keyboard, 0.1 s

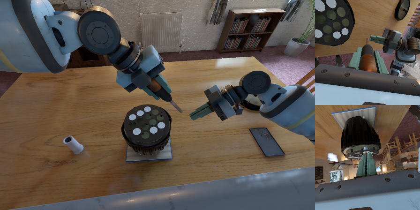R 134 397 293, -76 63 -13, 18 2 -98, 2. L 12 268 283, 57 82 7, 81 -57 10, 31. Base. Camera 628, 0 75 66, 100 0 0

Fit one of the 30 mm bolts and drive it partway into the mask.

R> a4 r2 e1 x2 L> x30
